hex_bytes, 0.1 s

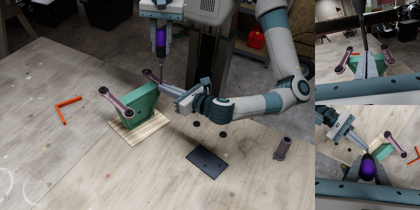R 14 536 815, 0 100 -1, -98 0 19, 33. L 22 698 806, -69 22 69, 70 0 71, 2. Base. Camera 976, 0 70 72, 100 0 0

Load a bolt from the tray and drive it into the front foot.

8088057FE7F37F281DD18800800800800800800FF8800800800
